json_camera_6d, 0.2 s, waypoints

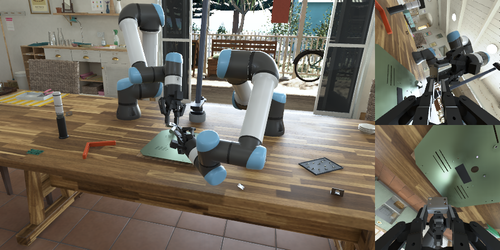R -67 -22 1200, -3 99 -15, 78 12 61, 37. L -34 31 1152, -47 -51 71, 40 -85 -35, 13. Camera 1338, 1 -93 -37
{"right": {"position": [-0.067, -0.022, 1.200], "rotation": [-0.623, 0.099, 0.776, 0.781, 0.116, 0.613], "gripper": 0.037}, "left": {"position": [-0.034, 0.031, 1.152], "rotation": [-0.786, -0.119, -0.606, 0.397, -0.849, -0.348], "gripper": 0.013}}

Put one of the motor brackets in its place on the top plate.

{"right": {"position": [-0.062, -0.015, 1.196], "rotation": [-0.624, 0.102, 0.775, 0.781, 0.116, 0.614], "gripper": 0.026}, "left": {"position": [-0.034, 0.031, 1.152], "rotation": [-0.788, -0.124, -0.603, 0.398, -0.851, -0.344], "gripper": 0.013}}
